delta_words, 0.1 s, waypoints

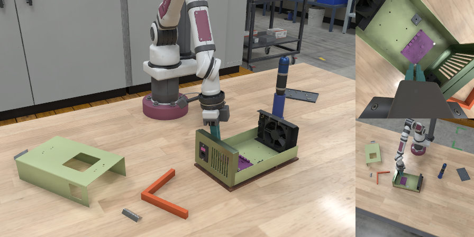R 111 538 893, 13 99 -3, -30 1 -95, 6. Camera 583, 0 44 90, 100 0 0

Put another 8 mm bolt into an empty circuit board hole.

R left 1 away 1 close 6
